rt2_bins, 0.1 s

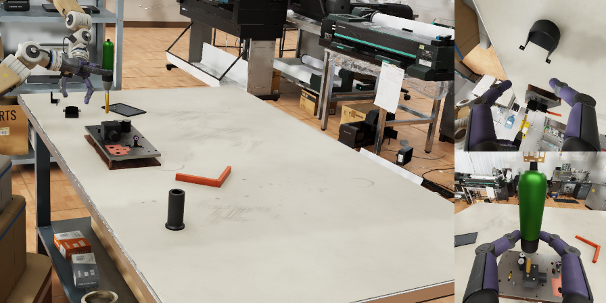R 480 -53 1010, 85 49 -22, 50 -87 1, 27, tips 0 -22 145, 0 21 146. L 325 232 842, 7 -65 -75, 78 51 -36, 65, tips 0 41 146, 0 -40 147. Base. Camera 833 -2004 1457, 2 94 -33, 100 1 8

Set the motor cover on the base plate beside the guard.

0 128 128 128 128 128 128 231 128 128 128 128 128 128 123 139 126 138 113 113 123 128 128 128 128 128 128 128 128 128
